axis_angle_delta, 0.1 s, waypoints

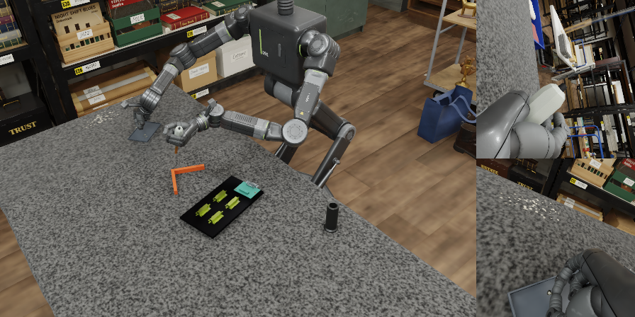R 569 -344 33, 20 -5 -98, -22 -97 0, 0, tips 18 41 105, 20 53 107, 6 45 63, -10 43 56, -22 42 51. L 653 53 259, 81 -52 25, -58 -72 38, 0, tips 34 -65 102, 20 -41 64, 5 -39 65, -10 -35 61, -22 -33 58. Base. Camera 1223 1295 1155, -46 -64 -61, -78 62 -5

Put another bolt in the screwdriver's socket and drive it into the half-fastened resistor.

right position: 0.0 0.0 0.2; rotation: -0.13 0.14 0.98 0.4; thumb: 0.2 1.2 -0.7; index: 0.1 -1.1 -0.7; middle: 0.0 0.0 0.0; ring: 0.0 0.0 0.0; little: 0.0 0.0 0.0
left position: 0.0 0.0 0.0; rotation: 0.87 0.18 0.46 0.8; thumb: 0.0 0.0 0.0; index: 0.0 -0.6 -0.7; middle: 0.0 -0.8 -0.5; ring: 0.0 -0.8 -0.6; little: 0.0 -0.6 -0.9
base: 0.0 -0.1 0.0
